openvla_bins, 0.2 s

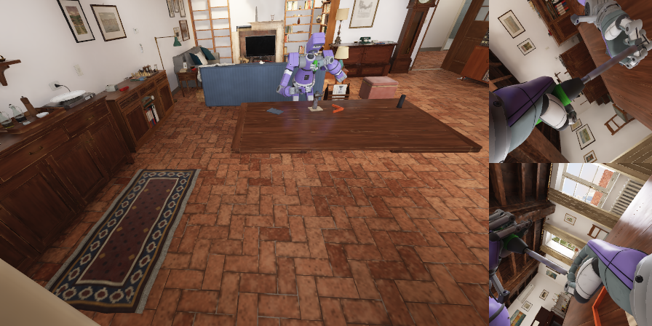R 665 -748 1978, 95 -19 -26, -14 51 -85, 0, tips 18 41 106, 19 53 107, 7 44 63, -10 43 57. L 622 -843 1841, -41 65 -64, 89 14 -42, 0, tips 14 -39 123, 18 -47 124, 7 -40 76, -10 -39 73. Base. Camera 1571, -5 -80 -59

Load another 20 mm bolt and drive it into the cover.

128 128 128 127 111 116 0 128 128 128 128 128 128 128 128 128 128 128 128 128 128 128 128 128 128 0 128 128 128 128 128 128 128 128 128 128 128 128 128 128 128
